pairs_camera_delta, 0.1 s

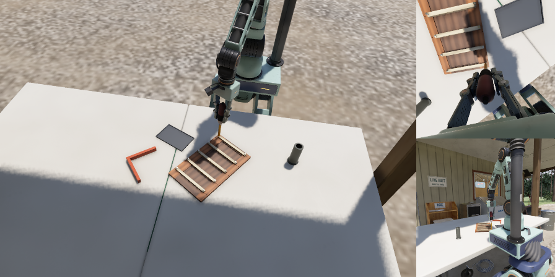R 56 -96 1278, -7 67 74, -78 -49 38, 30. Base. Camera 1035, 5 -66 -75

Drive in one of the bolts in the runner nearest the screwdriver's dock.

position x=+0 y=+2 z=+2 rotation rx=-0.1 ry=+0.0 rz=+0.2 grip=-29 | base forward=+0 left=+0 turn_left=+0.0
